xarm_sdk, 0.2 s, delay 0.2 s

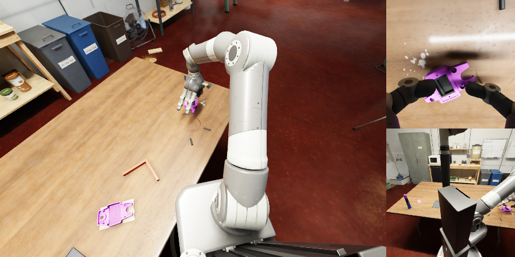R 686 -3 88, -4 -4 -100, -69 72 0, 43, tips 0 -34 157, 30 125 156, 0 32 160, -30 123 159. Base. Camera 11 143 778, 56 -11 -82, -19 -98 0
arm.set_servo_cartesian([686.2, -3.5, 87.7, -179.8, -3.0, -136.2])
arm.set_gripper_position(240)
arm.move_thumb(0.0, -34.0, 157.4)
arm.move_index(30.3, 125.2, 156.4)
arm.move_middle(0.0, 32.3, 160.1)
arm.move_ring(-30.3, 122.8, 158.8)
base.move(0.0, 0.0, 0.0)

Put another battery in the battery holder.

arm.set_servo_cartesian([657.6, -15.8, 87.5, -180.0, -6.0, -164.4])
arm.set_gripper_position(242)
arm.move_thumb(0.0, -34.4, 157.5)
arm.move_index(30.3, 125.2, 156.3)
arm.move_middle(0.0, 31.9, 160.0)
arm.move_ring(-30.3, 124.9, 156.7)
